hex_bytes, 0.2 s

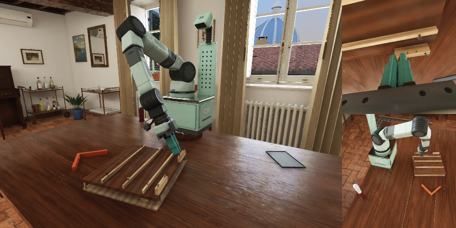R 18 320 677, 42 89 -17, 36 1 93, 6. Camera 406, 0 24 97, 100 1 0

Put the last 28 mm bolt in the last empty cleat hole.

8077FF825800800800EC7
